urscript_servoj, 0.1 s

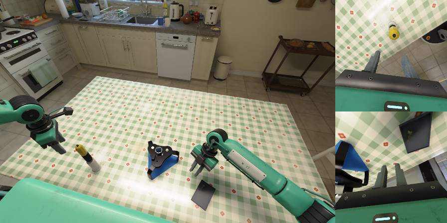R joints 36 25 -61 97 -107 92 95, 426 -36 108, -40 29 -87, -58 -81 0, 19. L joints 28 108 -55 127 88 -60 -21, 329 517 276, -1 0 -100, -73 -69 1, 52. Torso joints 768. Head 14 46. Camera 132 22 800, 67 17 -72, 24 -97 0
servoj([0.6288, 0.4355, -1.0646, 1.6963, -1.8749, 1.6129, 1.6552]) # right
rq_move(210) # right
servoj([0.4875, 1.8899, -0.9557, 2.2223, 1.5379, -1.0511, -0.3730]) # left
rq_move(134) # left
set_torso([0.768])
set_head([0.2449, 0.8029])

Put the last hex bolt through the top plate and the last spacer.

servoj([0.5511, 0.5263, -1.0500, 1.7266, -1.8957, 1.5360, 1.6436]) # right
servoj([0.4872, 1.8894, -0.9555, 2.2215, 1.5377, -1.0516, -0.3732]) # left
